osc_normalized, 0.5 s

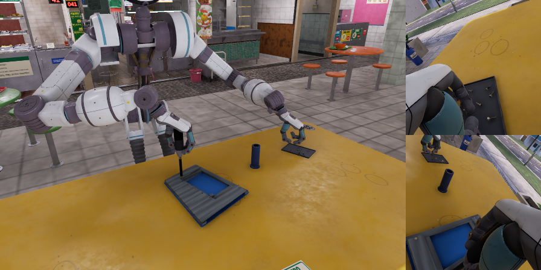R 569 -27 937, -3 -1 -100, 57 82 -2, 24, tips 20 31 153, 33 73 154, 7 77 154. L 530 614 790, 9 -7 -99, -76 -65 -2, 0, tips 24 -44 133, 27 -73 135, 9 -54 93. Base. Camera 1529 -368 1458, -83 38 -42, 43 90 -3

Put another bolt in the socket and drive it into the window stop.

[-0.021, 0.001, -0.079, 0.000, 0.000, 0.000, 0.84, -0.009, 0.000, -0.006, 0.000, 0.000, 0.000, 0.000, 0.000, 0.000, 0.000, 0.000, 0.000, 0.000, 0.000, 0.000, 1.00, 0.000, 0.000, 0.000, 0.000, 0.000, 0.000, 0.000, 0.000, 0.000, 0.000, 0.000, 0.000]
